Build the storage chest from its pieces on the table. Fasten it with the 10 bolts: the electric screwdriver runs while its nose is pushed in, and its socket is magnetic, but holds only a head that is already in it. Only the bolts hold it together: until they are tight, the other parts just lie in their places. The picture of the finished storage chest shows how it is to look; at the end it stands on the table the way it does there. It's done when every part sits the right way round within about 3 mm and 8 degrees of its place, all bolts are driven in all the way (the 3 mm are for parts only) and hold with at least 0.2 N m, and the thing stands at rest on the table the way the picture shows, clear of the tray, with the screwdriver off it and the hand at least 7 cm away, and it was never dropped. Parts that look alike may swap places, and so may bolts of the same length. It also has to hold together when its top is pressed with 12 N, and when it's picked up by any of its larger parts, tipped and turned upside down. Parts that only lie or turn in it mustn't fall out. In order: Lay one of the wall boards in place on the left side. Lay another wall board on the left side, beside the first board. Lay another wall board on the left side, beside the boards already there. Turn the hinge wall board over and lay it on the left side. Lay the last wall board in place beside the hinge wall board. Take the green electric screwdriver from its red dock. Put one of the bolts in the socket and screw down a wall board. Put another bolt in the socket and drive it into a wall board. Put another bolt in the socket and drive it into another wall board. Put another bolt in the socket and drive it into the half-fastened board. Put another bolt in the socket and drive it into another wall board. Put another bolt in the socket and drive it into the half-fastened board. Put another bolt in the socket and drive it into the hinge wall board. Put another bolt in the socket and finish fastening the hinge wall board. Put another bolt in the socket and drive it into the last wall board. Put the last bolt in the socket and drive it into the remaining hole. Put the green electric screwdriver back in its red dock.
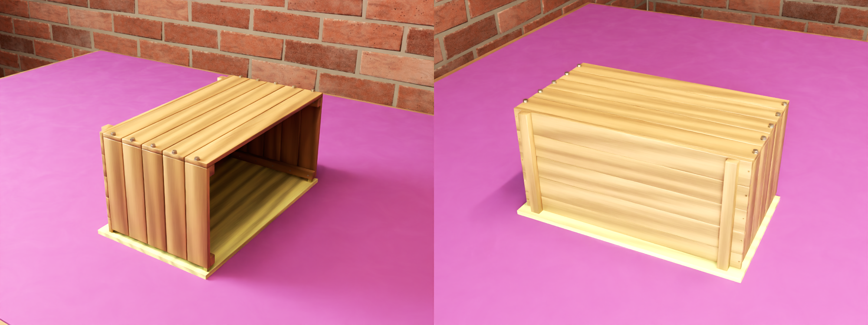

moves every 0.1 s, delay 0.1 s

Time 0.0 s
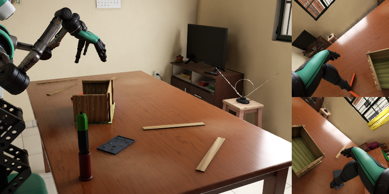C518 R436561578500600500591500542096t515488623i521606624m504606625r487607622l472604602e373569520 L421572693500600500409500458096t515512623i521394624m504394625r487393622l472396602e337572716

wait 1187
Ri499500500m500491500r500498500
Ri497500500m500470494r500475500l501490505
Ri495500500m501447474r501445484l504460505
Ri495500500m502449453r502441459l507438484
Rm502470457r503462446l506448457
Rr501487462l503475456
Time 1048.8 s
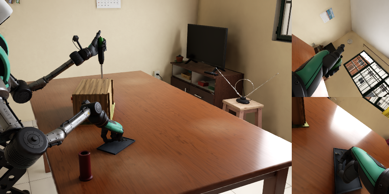C518 R462645540491599514584500554000t518540606i519551608m507545563r490543556l478542551e413600440 L447552673596477517521515403000t568406579i521463582m506472571r489471571l471456576e339608610

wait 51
R500498499 L500495499
R499496499 L500488499e499494509
R499494500 L501479493501501501500
R499493499 L504474481500504501500
R500492499 L508473468500507501500e499491511
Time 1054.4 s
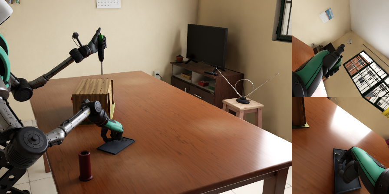C518 R461644540491599514584500554000t518540606i519551608m507545563r490543556l478542551e413599440 L447547671596477516519516403000t568406579i521463582m506472571r489471571l471456576e339606612

R501491498501501500500 L511478457500509501500e501494508
R501490498500502500500i501496498m500500501 L512482453500509501500e502496505
R500490499500504501500t500501499i500500499m500499504r500500503l501498502 L512486452500510501500e503497503
R501490500500506501500t500498500i499505500m500497506r500498508l501498506 L511485453500510500500e504497502
R500493499500507501500t500496500i499506500m499500508r500498506 L510486453500510500500
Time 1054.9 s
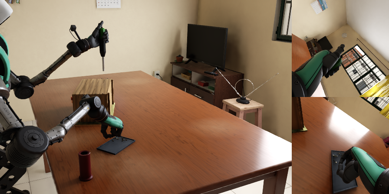C518 R462639540491598515587501550000t518540606i519552608m507544565r490542558l479541552e414599440 L453537648597477500504515401000t568406579i521463582m506472571r489471571l471456576e341604615

R499495499499507501500m499500508r500499503l500499504 L511485452500510501500e509496501
R499496499499506501500r500500502 L513486451501511501500e511495501
R500497500499506501500i500501500m500500502l500500502 L514486451501511501500e514495500
R501497499500507501500m500500501r500500502l500500502 L514486452500510501500e518495498
R500496499500507501500r500500502 L514484453500510501500
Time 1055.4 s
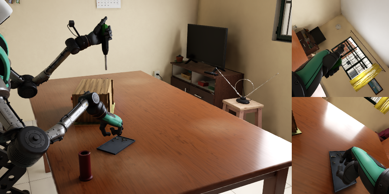C518 R462637539491598515592503539000t518536606i518558608m506543574r490541564l479539558e414600442 L460530623596477483486515402000t568406579i521463582m506472571r489471571l471456576e347602614

R499496499499507501500 L512484453500510501500e519493497
R500496500499507501500l500500501 L511484453501510501500
R500496500500507502500r500499501 L513484452501510500500e522491494
R501497498500507501500 L515484452500511500500
R500499498499507501500 L514485451500511501500e524490491
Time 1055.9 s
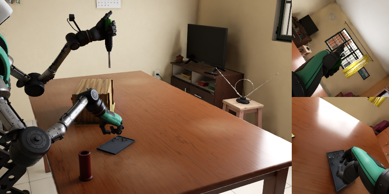C518 R462635539490598516596505527000t518536606i518558608m506543574r490540566l478539560e414601444 L467523598591477466469516406000t568406579i521463582m506472571r489471571l471456576e358599611

R499502499499506501500 L513486451500510501500e523489490
R499506500500505501500 L513486452500510501500
R499508500500504501500 L513485453501510501500e523483492
R499508500 L513486454501509501500e521478499
R500506500 L512488461500508501500e517476506
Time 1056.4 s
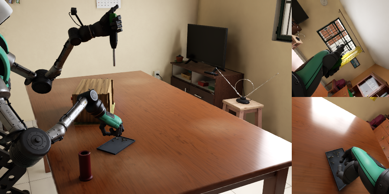C518 R462637539490598516598507518000t518536606i518558608m506543574r490540566l478539560e413602446 L474516572584477450453515413000t568406579i521463582m506472571r489471571l471456576e370593604

R500505500 L509491473500506500500e512480506
R499503500 L505495485501504500500
L501497494
hold
hold
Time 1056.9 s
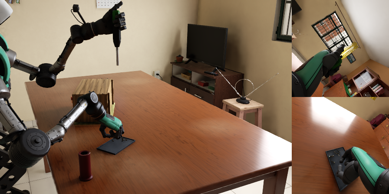C518 R462639539490598516598507518000t518536606i518558608m506543574r490540566l478539560e413603447 L477513561579477444446515417000t568406579i521463582m506472571r489471571l471456576e376586605

hold
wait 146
R500501501500500499500
R500504505500502497500
R500507509500504496500
R500508509501504495500
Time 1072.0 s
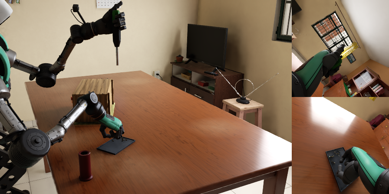C518 R462640540492598516598505517000t518536606i518558608m506543574r490540566l478539560e412604447 L477513561580477444446515417000t568406579i521463582m506472571r489471571l471456576e376586605

R500508507501503496500
R500507503
R500506501
R499506500500500499500
R499505499
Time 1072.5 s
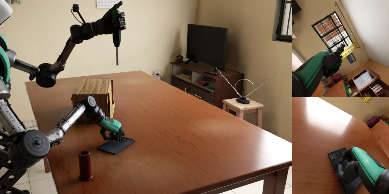C518 R463644543497598517599500513000t518536606i518558608m506543574r490540566l478539560e411606450 L477513561580477444446515417000t568406579i521463582m506472571r489471571l471456576e376586605

hold
hold
R500499500
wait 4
Ri500499500
Rt500504501i500495500
hold
Ri501495499
